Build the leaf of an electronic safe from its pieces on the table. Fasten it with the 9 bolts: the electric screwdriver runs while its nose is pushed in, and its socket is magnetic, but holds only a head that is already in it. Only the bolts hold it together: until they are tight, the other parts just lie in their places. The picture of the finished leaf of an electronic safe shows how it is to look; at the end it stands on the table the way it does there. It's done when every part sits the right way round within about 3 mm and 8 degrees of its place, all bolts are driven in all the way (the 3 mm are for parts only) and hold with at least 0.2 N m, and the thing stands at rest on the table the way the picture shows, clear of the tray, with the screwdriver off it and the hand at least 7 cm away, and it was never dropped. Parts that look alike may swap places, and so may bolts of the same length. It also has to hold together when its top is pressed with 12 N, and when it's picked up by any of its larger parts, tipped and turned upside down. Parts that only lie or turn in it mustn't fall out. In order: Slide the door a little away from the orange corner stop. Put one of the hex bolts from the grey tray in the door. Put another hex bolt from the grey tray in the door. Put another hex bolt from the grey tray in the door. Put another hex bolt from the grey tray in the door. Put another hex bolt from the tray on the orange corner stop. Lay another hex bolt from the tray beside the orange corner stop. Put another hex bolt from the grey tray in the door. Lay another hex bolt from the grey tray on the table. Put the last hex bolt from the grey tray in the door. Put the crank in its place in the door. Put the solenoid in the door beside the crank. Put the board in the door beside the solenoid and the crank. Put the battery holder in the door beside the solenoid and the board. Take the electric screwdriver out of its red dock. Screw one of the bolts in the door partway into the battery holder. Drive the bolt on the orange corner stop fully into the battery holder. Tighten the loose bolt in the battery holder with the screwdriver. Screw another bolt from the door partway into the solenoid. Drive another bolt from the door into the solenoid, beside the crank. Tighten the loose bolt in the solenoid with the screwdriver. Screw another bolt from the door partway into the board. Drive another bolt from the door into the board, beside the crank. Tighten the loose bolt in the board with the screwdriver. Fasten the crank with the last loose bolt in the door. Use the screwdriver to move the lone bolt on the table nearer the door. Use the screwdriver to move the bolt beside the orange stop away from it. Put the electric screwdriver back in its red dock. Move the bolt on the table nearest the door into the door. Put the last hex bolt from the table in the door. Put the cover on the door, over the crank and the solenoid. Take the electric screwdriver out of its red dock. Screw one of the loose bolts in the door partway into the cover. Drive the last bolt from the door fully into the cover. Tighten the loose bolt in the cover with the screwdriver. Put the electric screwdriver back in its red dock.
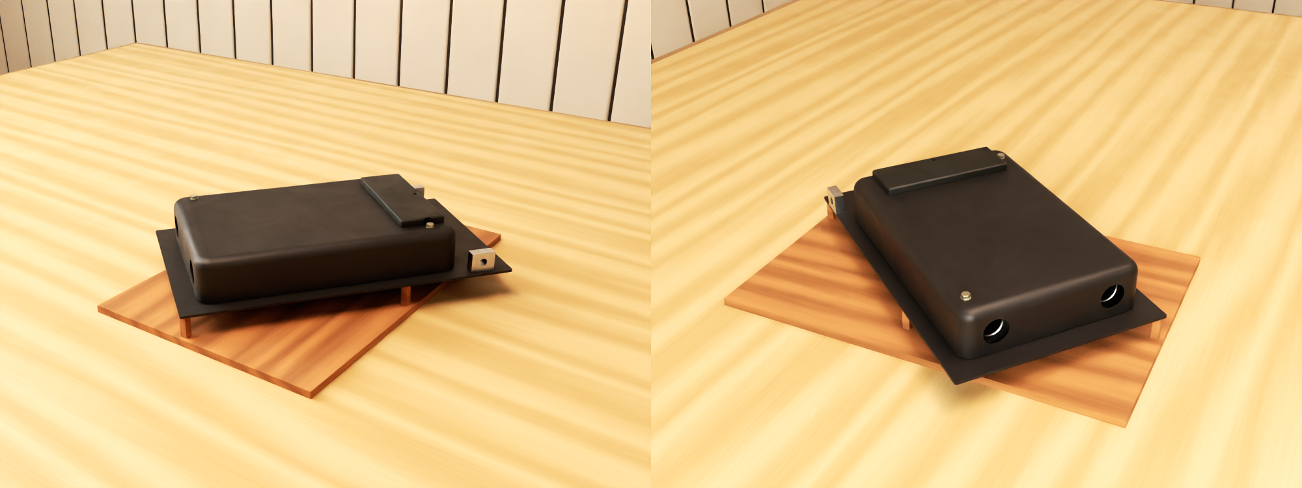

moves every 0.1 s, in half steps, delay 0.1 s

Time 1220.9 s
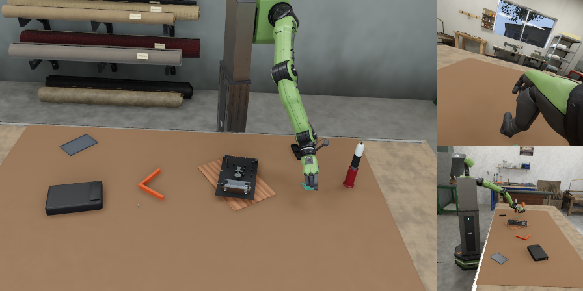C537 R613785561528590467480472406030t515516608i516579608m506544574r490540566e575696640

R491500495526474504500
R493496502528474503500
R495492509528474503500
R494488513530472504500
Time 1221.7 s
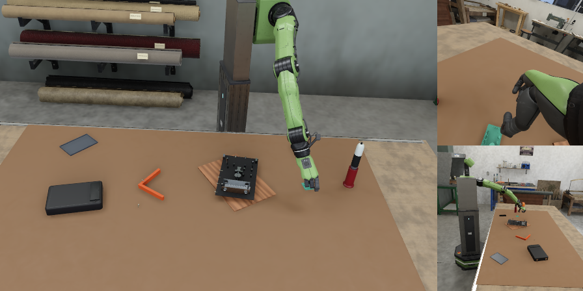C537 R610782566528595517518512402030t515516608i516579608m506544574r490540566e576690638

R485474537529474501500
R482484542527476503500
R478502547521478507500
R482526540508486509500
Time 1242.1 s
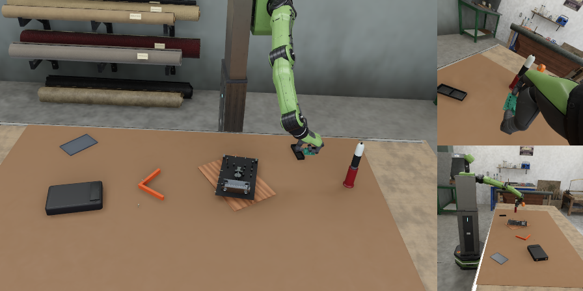C537 R605757589498598519599499511023t517520606i517573608m506543573r490541564e572677635

R517500506
hold
hold
hold
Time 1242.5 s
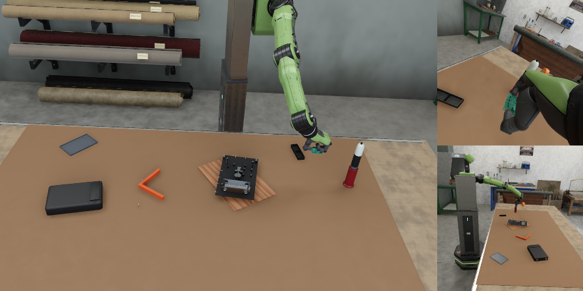C537 R611757591498598519599500514023t517520606i517573608m506543573r490541564e574675634

hold
hold
hold
hold
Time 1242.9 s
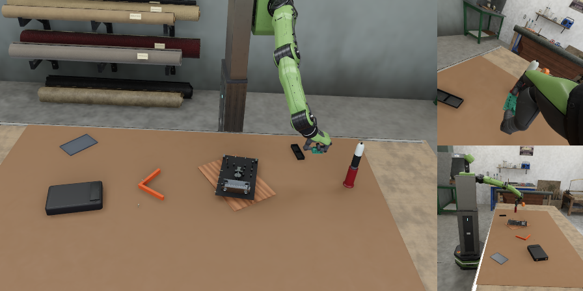C537 R612757591498598519599500514023t517520606i517573608m506543573r490541564e574675634

hold
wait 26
R500498500
R498496498
R497494495
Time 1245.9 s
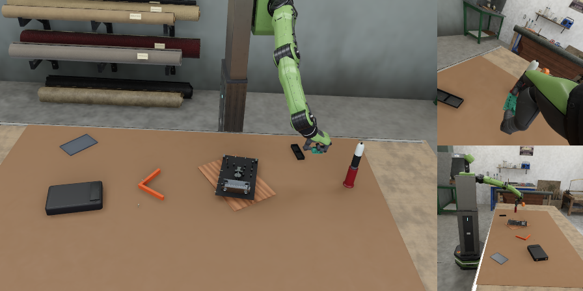C537 R611757591498598519599499514023t517520606i517573608m506543573r490541564e574675634

hold
hold
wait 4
R500512500e500512500
R500528500e500530500
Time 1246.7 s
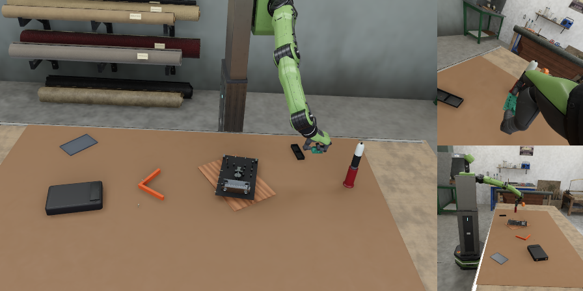C537 R611757590498598519599499514023t517520606i517573608m506543573r490541564e574675634

R500544500e500544500
R500550498500502500500e500550500
R500548500e500548500
R500536500500500500500e500536500
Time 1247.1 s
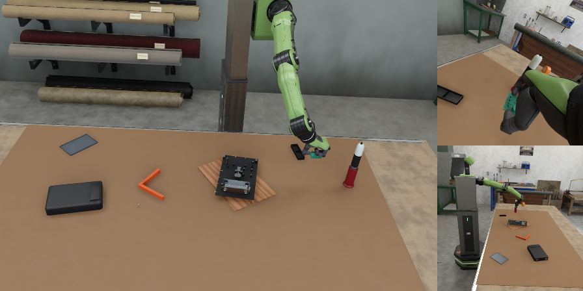C537 R611765590498598519599500514023t517520606i517573608m506543573r490541564e574683634

hold
hold
hold
hold
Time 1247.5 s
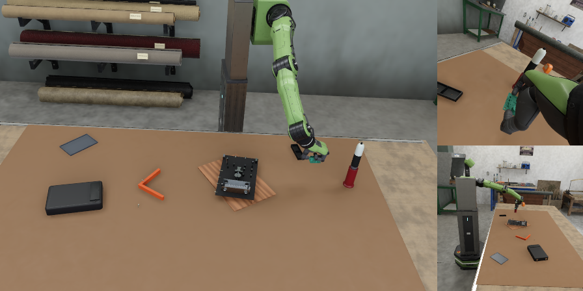C537 R611769590498598519599500514023t517520606i517573608m506543573r490541564e574688634

hold
hold
R500502500
R500512502e500512500
R500528502e500530500
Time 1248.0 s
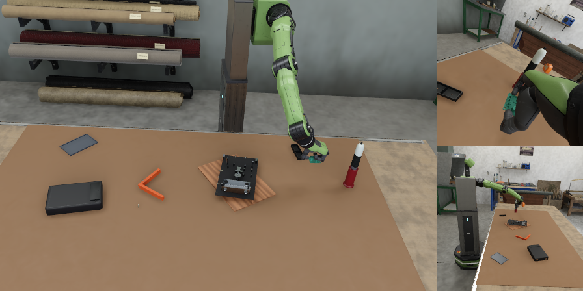C537 R611769590498598519599500514023t517520606i517573608m506543573r490541564e574688634

R500544500e500546500
R500550498e502552500
R500548498e502550500
R500536500e502538500
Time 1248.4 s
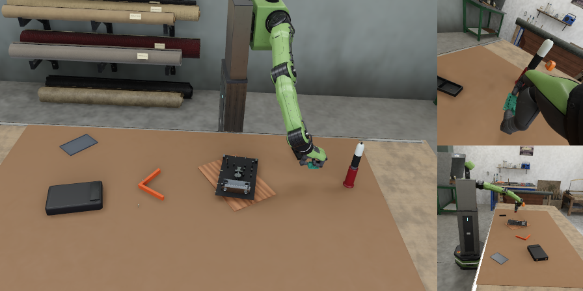C537 R611780590498598519599500514023t517520606i517573608m506543573r490541564e574698634

R502516500
hold
hold
hold
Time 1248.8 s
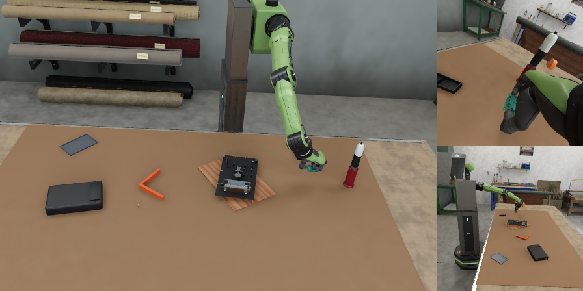C537 R611782590498598519599500514023t517520606i517573608m506543573r490541564e574700634

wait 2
R500502500
R500508500e500510500
R500524500e500526500
R500540500e500542500
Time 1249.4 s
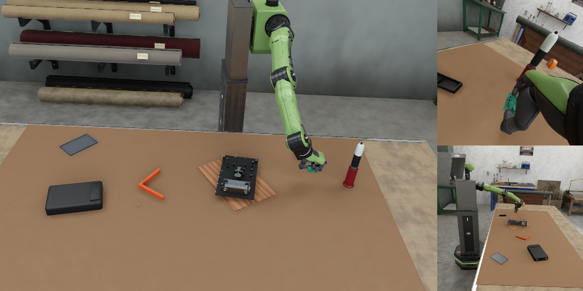C537 R611782590498598519599500514023t517520606i517573608m506543573r490541564e574701634

R500548500e500550500
R500548500e500550500
R500540500e500542500
R500522500
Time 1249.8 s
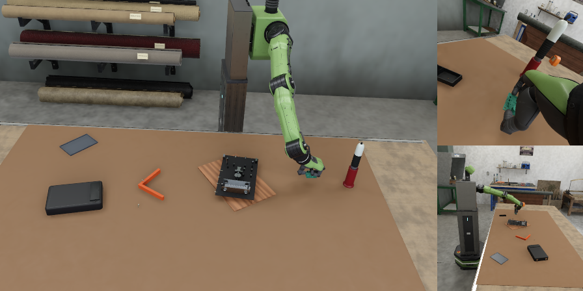C537 R611792590498598519599500514023t517520606i517573608m506543573r490541564e574710634

R500506500
hold
hold
hold
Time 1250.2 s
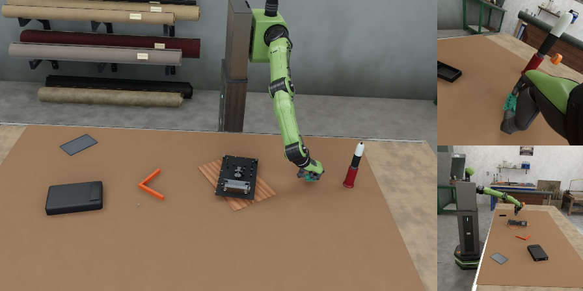C537 R611794590498598519599500514023t517520606i517573608m506543573r490541564e574713634

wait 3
R500498500
R500496500
hold
hold
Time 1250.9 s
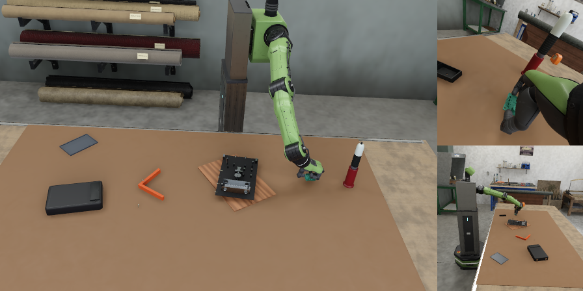C537 R611794590498598519599500514023t517520606i517573608m506543573r490541564e574713634

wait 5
R500506500500504500500
R498514500500510500500
R500520502500512500500
R502520502500510500500
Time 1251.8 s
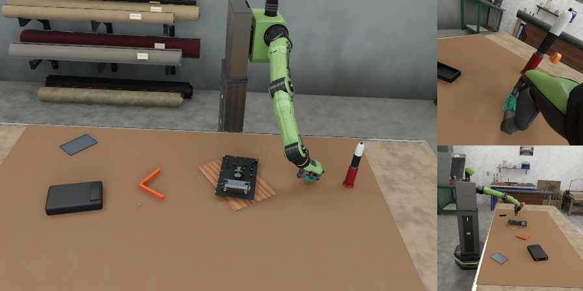C537 R611796590498598519599500511023t517520606i517573608m506543573r490541564e574713634

R502518502500510500500
R500514500500508500500
R500510500500506500500
R502508500500506500500
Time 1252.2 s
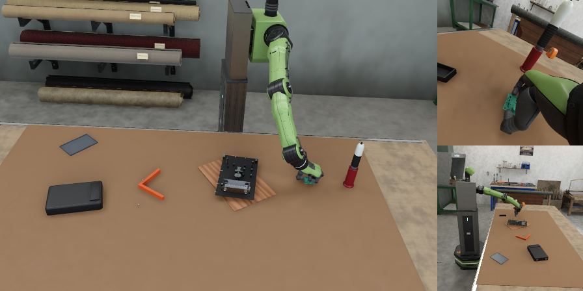C537 R611799590500598520600500503023t517520606i517573608m506543573r490541564e572715635

R502506500
hold
hold
hold
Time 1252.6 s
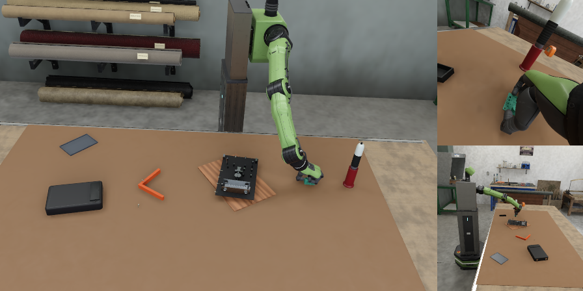C537 R612800590500598520600500501023t517520606i517573608m506543573r490541564e572715635

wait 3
R500502500
R500504500
R500504500498500502500
hold
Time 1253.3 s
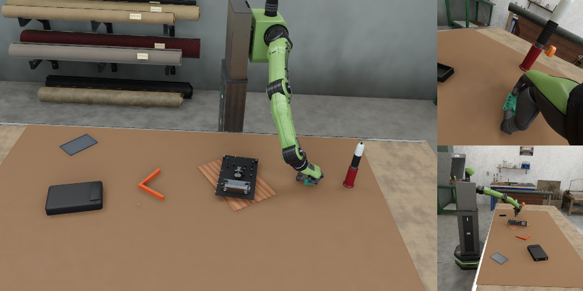C537 R612801590500598520600500501023t517520606i517573607m506543573r490541564e572716635

hold
hold
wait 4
Rt500499500i500501500
Rt500498500i500502500
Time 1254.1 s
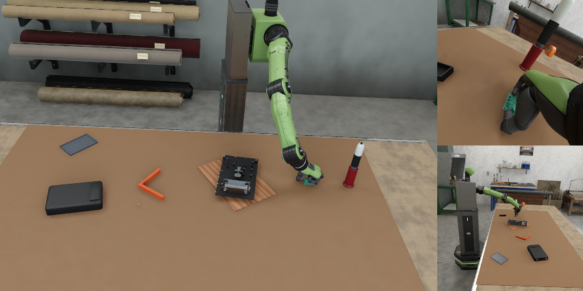C537 R612801590500598519600500501023t517520606i517572607m506543573r490541564e572715635

Rt498497500i499504500
Rt499496501i499505501
hold
Ri499503501
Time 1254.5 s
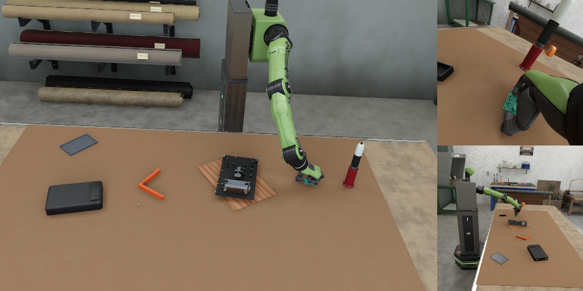C537 R612801590500598519600500501027t516518606i516575606m506543573r490541564e572715635

Rt500497500i500501500
Rt500497500
Rt500496500
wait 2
Rt500496500
hold
R498496502
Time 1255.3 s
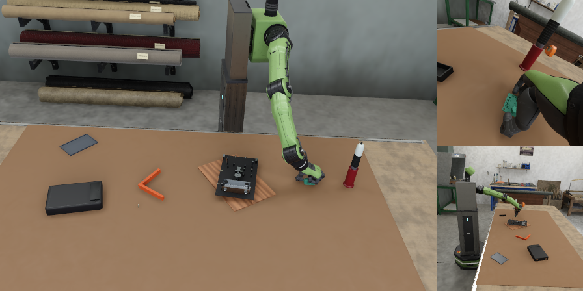C537 R612801590499598519600501501030t516516607i516578607m506543573r490541564e572715635

R498480502e498482502
R500462502e498464502
R502452502t500501499m500500501r500500501e500454500
R502454502t500502499e498456500
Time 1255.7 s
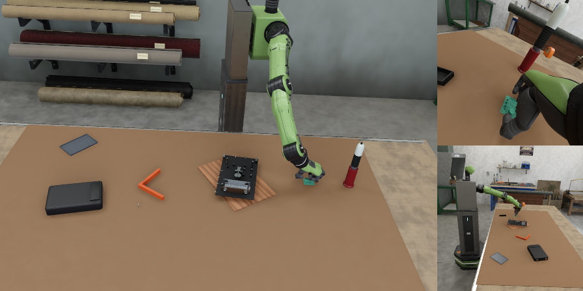C537 R611794590499598519600500501032t516513608i516578607m506543573r490541565e572708635

R500466502m500500501e498468500
Rt500501500r500499501
R500496500i500501500
hold
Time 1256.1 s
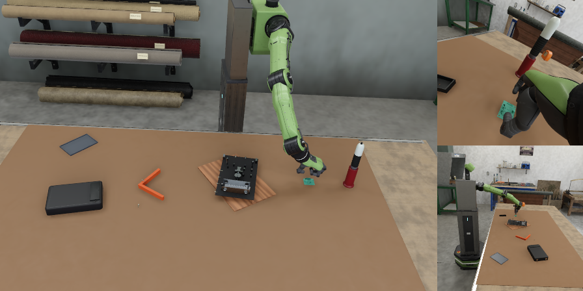C537 R611790590500598519600500501030t516515607i516578607m506543574r490540566e572704635

hold
hold
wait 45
R500496500
R502478498504498499500
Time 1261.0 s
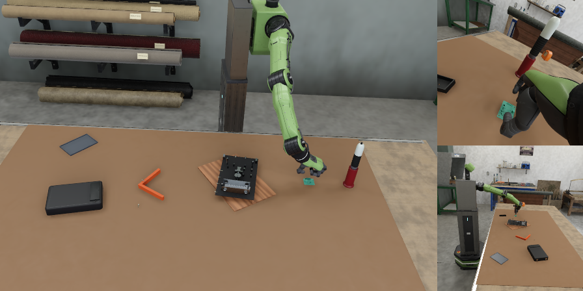C537 R612790590499598519600500501030t516515607i516579607m506543574r490540566e572704635

R503456495508496500500
R501436494513494499500
R499422496515492499500
R500412498516490500500
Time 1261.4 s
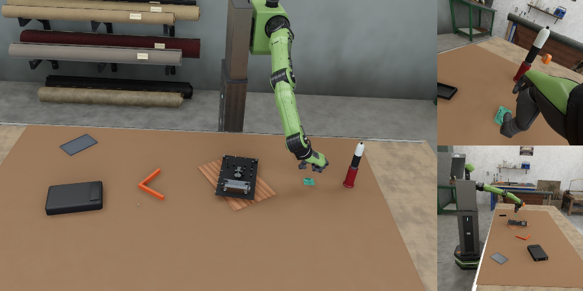C537 R612780589499597525600499505031t516515607i516579607m506543574r490540566e574702634

R502408500516490501500
R501420504514492501500
R501436506512494501500
R501462506
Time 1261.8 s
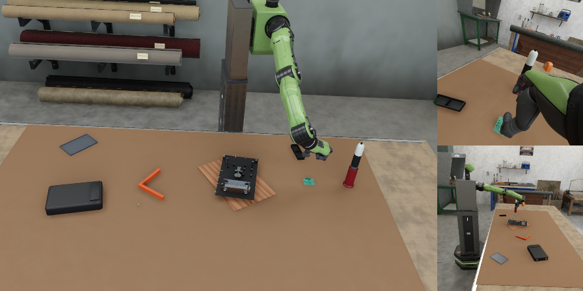C537 R612763589497594535599499511031t516515607i516579607m506543574r490540566e579698633

R499486504504498501500e504496499
hold
hold
R502498500
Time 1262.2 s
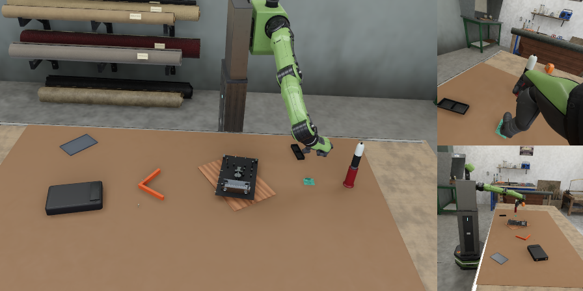C537 R612760590496593537599499512031t516515607i516579607m506543574r490540566e581698633

B501500499
R496498499500502500500 B510500493
R480500496500504500500 B525500482
R463502492500508500500 B540499471
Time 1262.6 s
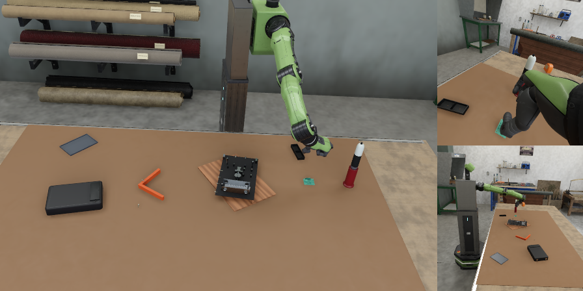C537 R611759589497593538599499510031t516515607i516579607m506543574r490540566e581698633

R457502491500508500500 B548498465
R463500493500506500500 B547499467
R482498497 B537499476
R514500502500498500500 B519500487
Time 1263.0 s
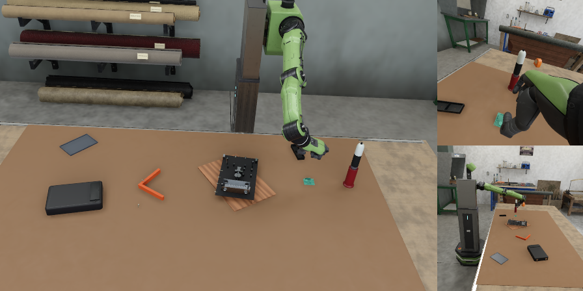C537 R607760585503593537600499496031t516515607i516579607m506543574r490540566e584700634

R530500503500494500500 B505500489
R520498502 B499500481
R482498500500502500500 B499500463
R448498498500510500500 B499500448
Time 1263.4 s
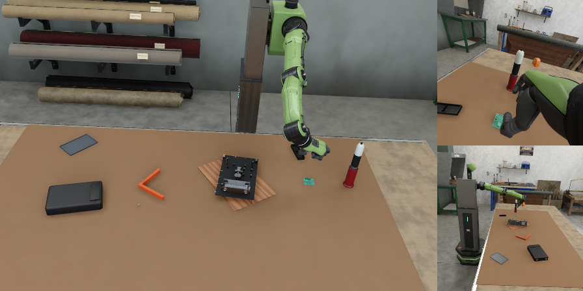C537 R605760584503593537600499494031t516515607i516579607m506543574r490540566e585699633

R426500500498514500500 B500500436
R426500505498512500500 B500500429
R442498508498510500500 B500500427
R471498509 B500500431
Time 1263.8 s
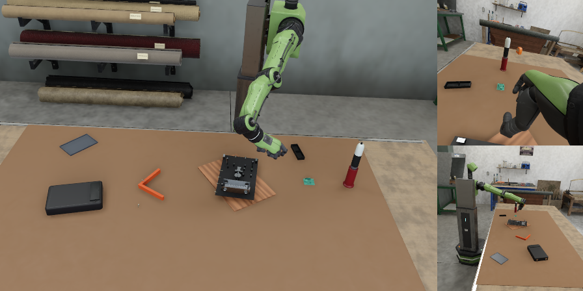C537 R559760585513593534595499468031t516515607i516579607m506543574r490540566e559703636

R496500503 B500500438
R521500494500496502500 B500500448
R542498486502492500500 B500500463
R562500476502488499500 B500500481
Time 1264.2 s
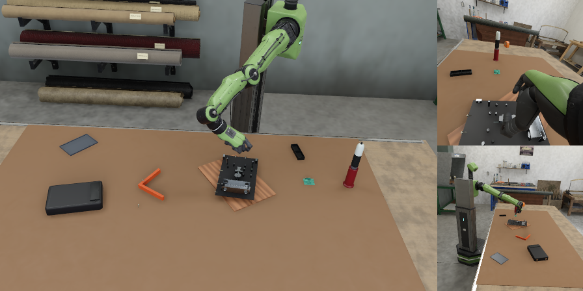C537 R530759591518593532588499452031t516515607i516579607m506543574r490540566e537703642

R579500471500486500500
R579500472500486500500
R560500483500490500500
R531500492500494500500
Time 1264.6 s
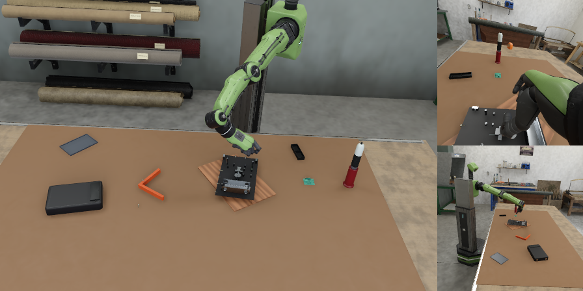C537 R541760587517593534591499459031t516515607i516579607m506543574r490540566e537699640

R512500498
hold
hold
hold
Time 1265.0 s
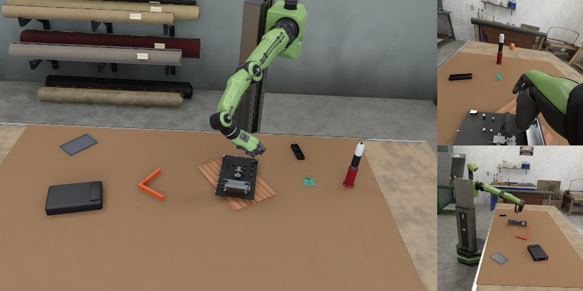C537 R544760586516593534592499460031t516515607i516579607m506543574r490540566e539698639

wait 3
E506500
E527501
E557502
E582502
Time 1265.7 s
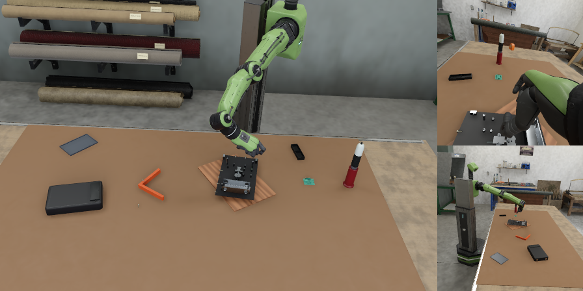C537 R544760586516593534592499460031t516515607i516579607m506543574r490540566e539698639

E589503
E571502
hold
hold
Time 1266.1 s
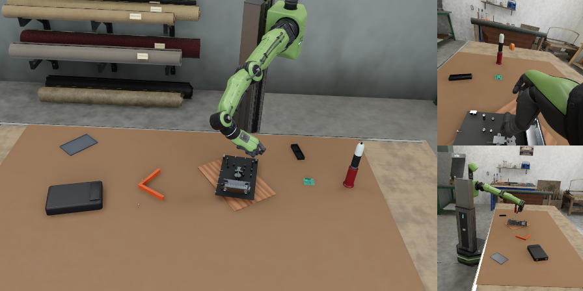C537 R544760586516593534592499460031t516515607i516579607m506543574r490540566e539698639

hold
hold
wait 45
R500496500
R500486500e500486500
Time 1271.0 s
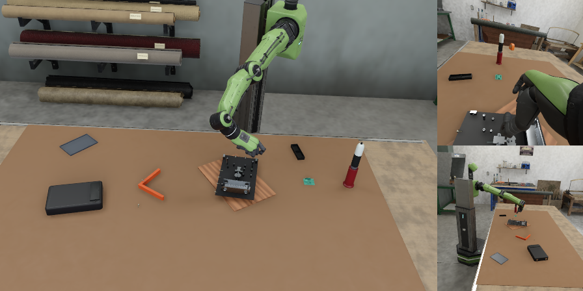C537 R544760586516593534592499460031t516515607i516579607m506543574r490540566e539698639

R502476500e500476500
R502476502
hold
hold
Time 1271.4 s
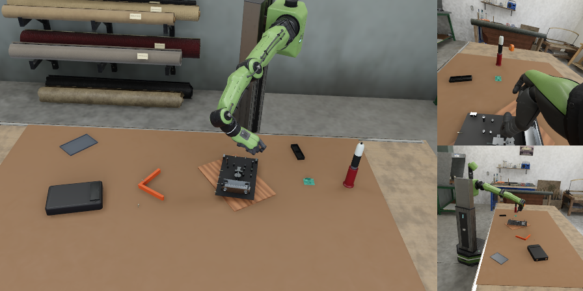C537 R544756586516593534592499460031t516515607i516579607m506543574r490540566e539694639

hold
R500498498
hold
hold
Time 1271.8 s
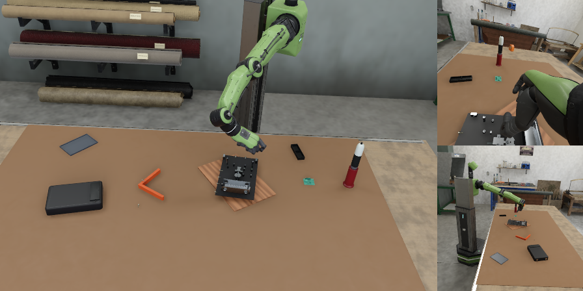C537 R544756586516593534592499460031t516515607i516579607m506543574r490540566e538693639

hold
R509514491498506500500
R525534479496516500500
R538554468496526500500
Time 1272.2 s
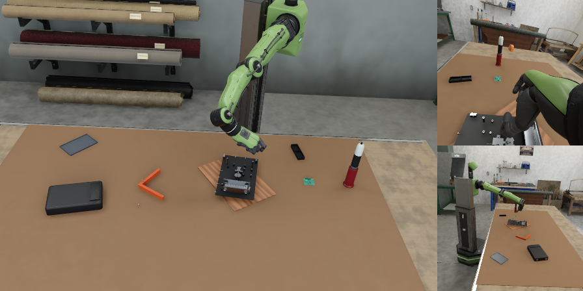C537 R545757585516593533591499459031t516515607i516579607m506543574r490540566e538693639

R545564461494532501500
R549568457492536499500
R555568458492538499500
R559564460492540497500
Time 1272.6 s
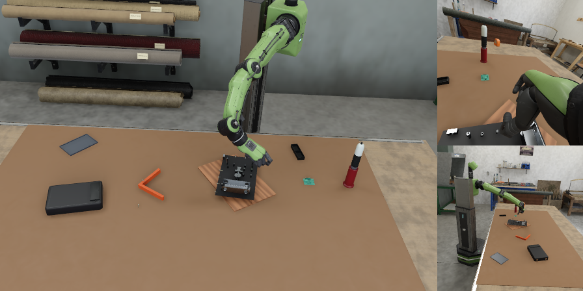C537 R554769578523594526581497441031t516515607i516579607m506543574r490540566e538696640

R562556465492540497500
R566550469492540497500
R568542472493540495500
R567536474493540495500
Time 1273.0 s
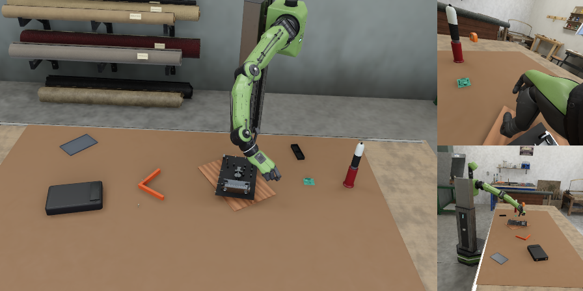C537 R567781570530594515561492421031t516515607i516579607m506543574r490540566e537700641

R565528477493540493500
R565518481493540493500
R564512485493540491500
R566504489495540491500
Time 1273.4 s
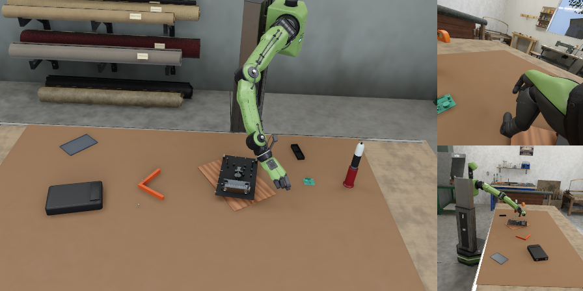C537 R581787565537593501536487408031t516515607i516579607m506543574r490540566e538703642

R563502495495540489500
R559496499495538489500
R552494504495538489500
R549486510497538490500
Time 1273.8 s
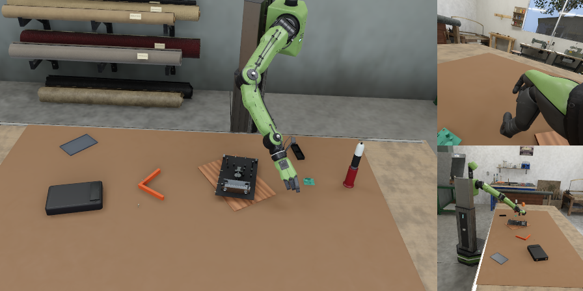C537 R594787563542590487508482402031t516515607i516579607m506543574r490540566e539707643

R549478514497538490500
R548472520497538488500
R544468523497536488500
R539462529495536487500
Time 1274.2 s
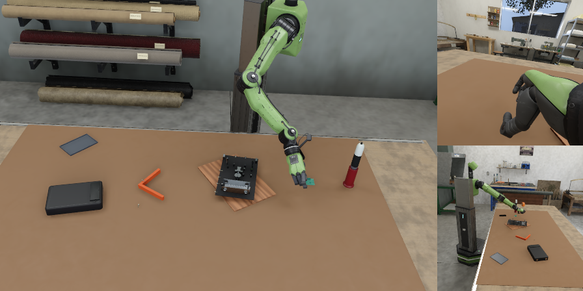C537 R604783565543586473480480404031t516515607i516579607m506543574r490540566e540711644

R533460532495538487500
R526458535495538487500
R522456535495538487500
R516454536497538490500
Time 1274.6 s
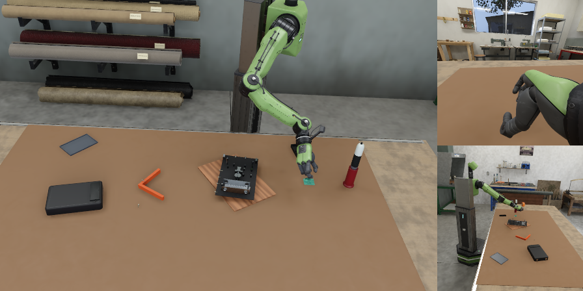C537 R611773571542581458451481415031t516515607i516579607m506543574r490540566e543715645

R510456537497538490500
R502458536497538490500
R496464536499538490500
R492468533501538492500
